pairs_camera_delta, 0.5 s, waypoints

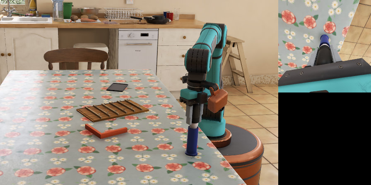R 202 101 1367, -2 95 30, 83 -15 54, 36. Base. Camera 1395, 3 -95 -30

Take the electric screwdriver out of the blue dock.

position x=+0 y=-39 z=-12 rotation rx=-0.2 ry=-0.1 rz=+0.3 grip=-10 | base forward=+0 left=+0 turn_left=+0.0
